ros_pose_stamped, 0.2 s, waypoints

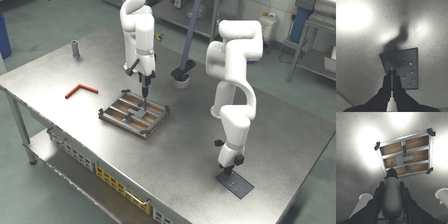R 401 75 1046, 0 0 -100, -9 -100 0, 31. L 438 590 827, 9 1 -100, -93 36 -8, 2. Camera 1370 960 1989, -60 -46 -66, -63 78 3
right_pose: {position: {x: 0.4008, y: 0.0752, z: 1.0457}, orientation: {x: 0.999, y: -0.044, z: -0.001, w: 0.002}}
right_gripper: {position: 0.0313}
left_pose: {position: {x: 0.4381, y: 0.5901, z: 0.8274}, orientation: {x: -0.566, y: 0.823, z: -0.021, w: 0.042}}
left_gripper: {position: 0.0019}

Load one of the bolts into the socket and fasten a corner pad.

right_pose: {position: {x: 0.4007, y: 0.0751, z: 1.0467}, orientation: {x: 0.999, y: -0.044, z: -0.001, w: 0.002}}
right_gripper: {position: 0.0000}
left_pose: {position: {x: 0.4328, y: 0.5430, z: 0.8322}, orientation: {x: -0.582, y: 0.809, z: -0.075, w: -0.011}}
left_gripper: {position: 0.0000}
